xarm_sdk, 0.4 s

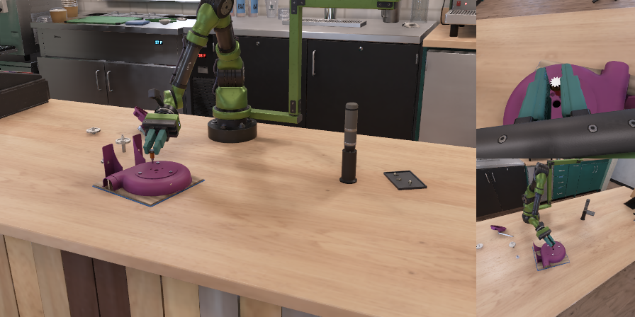R 460 -16 105, 90 22 -38, 24 -97 0, 17. Camera 1647 826 614, -84 -41 -36, -43 90 -2
arm.set_servo_cartesian([459.8, -15.8, 105.3, 179.5, -67.9, 14.1])
arm.set_gripper_position(154)

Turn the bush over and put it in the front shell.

arm.set_servo_cartesian([460.7, -8.1, 102.0, 181.6, -69.7, 11.8])
arm.set_gripper_position(130)
